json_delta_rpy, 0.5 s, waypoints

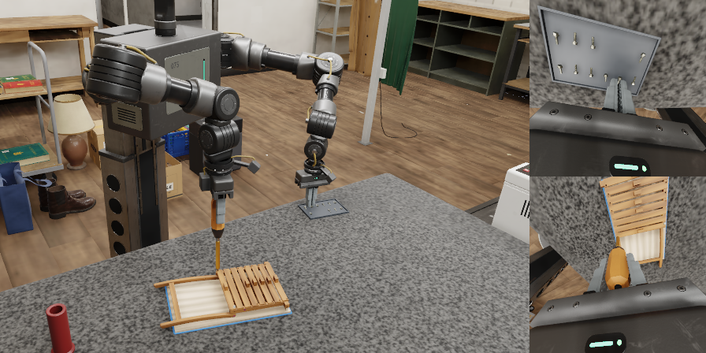R 454 -301 204, 0 0 -100, 73 -68 0, 31. L 488 202 15, 0 0 -100, -62 -78 0, 4. Base. Camera 1045 -1163 829, -43 79 -44, 87 50 5

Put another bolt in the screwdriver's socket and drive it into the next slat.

{"right": {"position": {"x": -0.1, "y": -1.6, "z": -2.8}, "rotation": {"roll": 0.0, "pitch": -0.1, "yaw": -0.1}, "grip": 0.00}, "left": {"position": {"x": 0.3, "y": 0.6, "z": -0.2}, "rotation": {"roll": 0.0, "pitch": -0.3, "yaw": 0.0}}}
